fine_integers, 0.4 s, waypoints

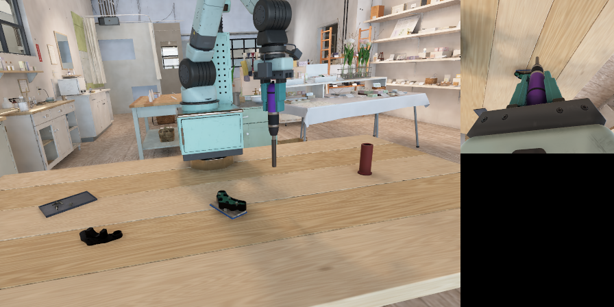R 436 129 287, 1 1 -100, 82 57 1, 30. Camera 1149 -133 392, -94 18 -29, 20 98 -6
43631,12870,28711,14586,27787,122,3007

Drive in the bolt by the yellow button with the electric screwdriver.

46717,2002,26431,14575,27767,96,2034
